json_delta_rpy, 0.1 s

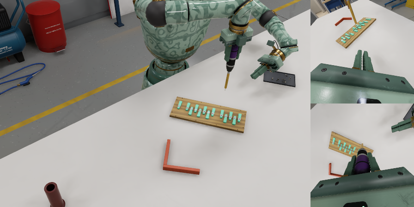R 533 -141 1012, -1 1 -100, 28 96 1, 33. L 547 36 844, -9 -89 -44, -84 31 -46, 6. Base. Camera 1151 -998 1704, -58 45 -68, 61 79 1

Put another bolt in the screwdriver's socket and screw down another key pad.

{"right": {"position": {"x": 0.8, "y": -21.2, "z": -5.7}, "rotation": {"roll": -0.1, "pitch": 0.1, "yaw": -2.6}, "grip": 0.21}, "left": {"position": {"x": 3.5, "y": 10.1, "z": -1.9}, "rotation": {"roll": 2.9, "pitch": -5.8, "yaw": -3.5}, "grip": 0.07}}
